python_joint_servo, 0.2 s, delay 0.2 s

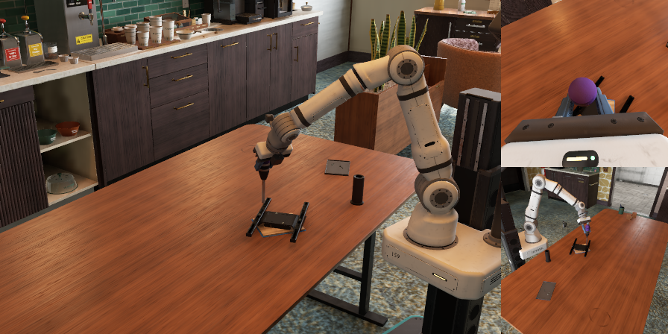R joints 43 14 112 -51 45 95, 363 -447 206, -14 -61 -78, -97 22 1, 37. Torso joints 380. Base. Camera 1498 866 930, -59 -71 -39, -77 64 0
arm.servo_j([0.749, 0.249, 1.954, -0.890, 0.779, 1.650])
arm.gripper.move(0.037)
torso.move(0.380)
base.move(0.000, 0.000, 0.000)

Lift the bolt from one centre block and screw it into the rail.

arm.servo_j([0.740, 0.295, 1.962, -0.951, 0.719, 1.692])
arm.gripper.move(0.027)
